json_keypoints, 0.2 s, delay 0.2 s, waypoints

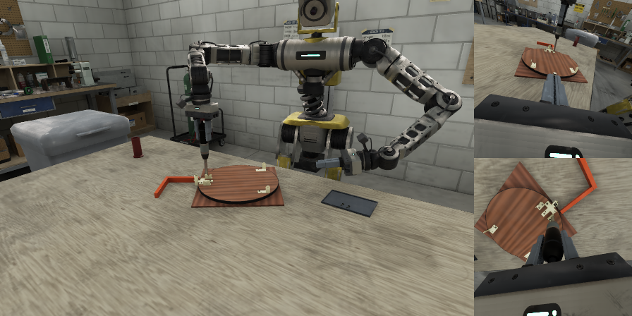R 508 -256 183, 1 -1 -100, 0 -100 1, 31. L 391 131 100, 31 -94 -15, -95 -31 0, 2. Base. Camera 1280 328 481, -80 -47 -37, -49 87 -4
{"right": {"points": [507.0, -255.5, 303.4, 507.8, -230.7, 183.3, 507.8, -281.5, 183.5]}, "left": {"points": [354.0, 243.8, 118.0, 380.8, 127.7, 100.3, 401.3, 134.5, 100.2]}, "base": [0.0, 0.0, 0.000]}

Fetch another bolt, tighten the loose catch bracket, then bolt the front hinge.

{"right": {"points": [502.2, -247.8, 312.8, 503.2, -228.0, 192.8, 503.2, -268.7, 192.9]}, "left": {"points": [354.0, 243.8, 118.1, 381.6, 128.0, 100.3, 400.6, 134.2, 100.2]}}
